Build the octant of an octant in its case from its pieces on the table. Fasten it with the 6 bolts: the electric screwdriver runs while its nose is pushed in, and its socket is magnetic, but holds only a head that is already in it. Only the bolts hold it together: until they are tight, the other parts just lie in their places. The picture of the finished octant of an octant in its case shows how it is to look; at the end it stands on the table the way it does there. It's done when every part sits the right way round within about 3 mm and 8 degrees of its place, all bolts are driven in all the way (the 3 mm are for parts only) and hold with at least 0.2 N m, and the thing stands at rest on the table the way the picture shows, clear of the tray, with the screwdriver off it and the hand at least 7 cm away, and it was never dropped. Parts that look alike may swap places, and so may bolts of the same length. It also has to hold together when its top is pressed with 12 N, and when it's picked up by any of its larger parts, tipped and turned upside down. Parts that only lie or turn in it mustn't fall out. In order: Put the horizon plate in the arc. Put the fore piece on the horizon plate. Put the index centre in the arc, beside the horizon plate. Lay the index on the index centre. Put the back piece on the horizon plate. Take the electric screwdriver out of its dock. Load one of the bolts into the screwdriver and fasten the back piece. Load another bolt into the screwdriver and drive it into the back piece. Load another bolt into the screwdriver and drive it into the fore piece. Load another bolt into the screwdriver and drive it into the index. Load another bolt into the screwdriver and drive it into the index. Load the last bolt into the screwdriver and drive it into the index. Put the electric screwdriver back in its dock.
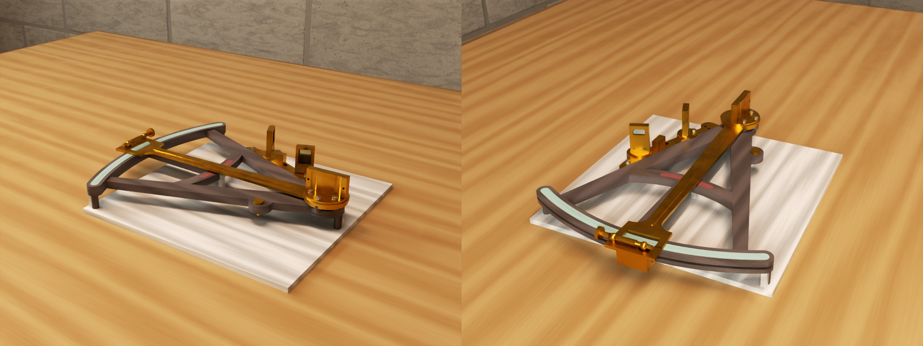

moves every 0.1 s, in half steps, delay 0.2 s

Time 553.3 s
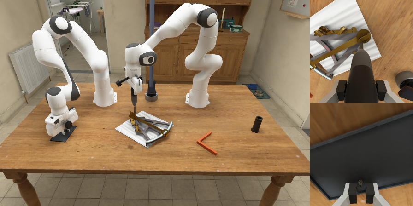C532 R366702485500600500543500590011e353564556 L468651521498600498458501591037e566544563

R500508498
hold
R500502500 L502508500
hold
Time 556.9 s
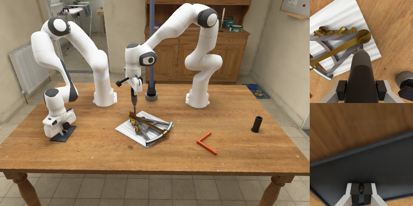C532 R362704485500600500543500590006e351565556 L468651521498600498458501591037e566544562

hold
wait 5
R500500500500500500505
hold
hold
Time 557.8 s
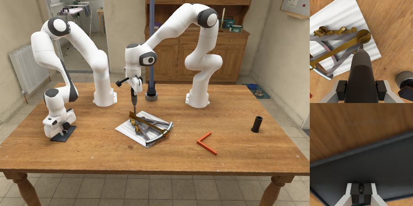C532 R362705485500600500543500590006e351565555 L468651521498600498458501591037e566544562

hold
hold
hold
R500498500
R500482500
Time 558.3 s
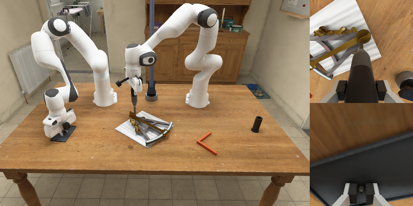C532 R362705485500600500543500590011e351565555 L468651521498600498458501591037e566544562

R502464498500500500503
R510464494
R522480491e512488505
R520492493500500500497
